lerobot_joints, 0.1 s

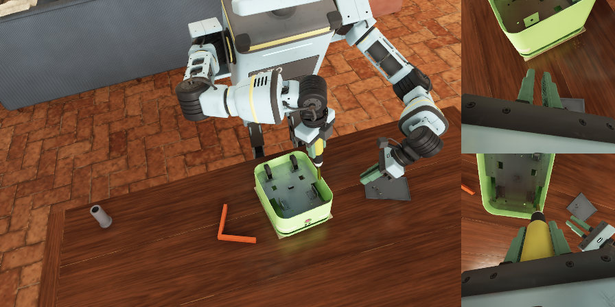R joints 126 19 -88 86 103 -90 38, 514 -37 1088, 2 11 -99, -51 86 9, 36. L joints 75 30 -45 79 92 -87 91, 546 122 912, -13 -66 -74, -84 47 -27, 14. Torso joints 441. Base. Camera 1095 -323 1862, -64 5 -77, 23 97 -13
{"right_j1.pos": 125.8, "right_j2.pos": 19.1, "right_j3.pos": -88.2, "right_j4.pos": 86.3, "right_j5.pos": 103.4, "right_j6.pos": -90.2, "right_j7.pos": 37.8, "right_grip.pos": 32, "left_j1.pos": 75.2, "left_j2.pos": 29.6, "left_j3.pos": -45.4, "left_j4.pos": 79.1, "left_j5.pos": 92.0, "left_j6.pos": -87.1, "left_j7.pos": 90.8, "left_grip.pos": 12, "t1.pos": 441.3, "forward.pos": 0.0, "left.pos": 0.0, "turn_left.pos": 0.0}

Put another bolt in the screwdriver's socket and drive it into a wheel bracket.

{"right_j1.pos": 126.8, "right_j2.pos": 18.2, "right_j3.pos": -90.1, "right_j4.pos": 86.4, "right_j5.pos": 103.5, "right_j6.pos": -94.7, "right_j7.pos": 39.0, "right_grip.pos": 23, "left_j1.pos": 76.2, "left_j2.pos": 29.8, "left_j3.pos": -46.7, "left_j4.pos": 79.0, "left_j5.pos": 89.9, "left_j6.pos": -88.8, "left_j7.pos": 75.8, "left_grip.pos": 12, "t1.pos": 440.9, "forward.pos": 0.0, "left.pos": -0.2, "turn_left.pos": 0.0}
